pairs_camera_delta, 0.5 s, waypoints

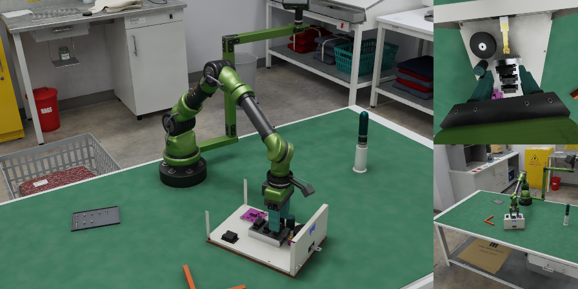R 174 211 1372, 4 88 46, -50 42 -76, 55. Camera 905, -4 -89 -46

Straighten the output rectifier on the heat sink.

position x=+1 y=+20 z=+11 rotation rx=-0.3 ry=+0.4 rz=+0.7
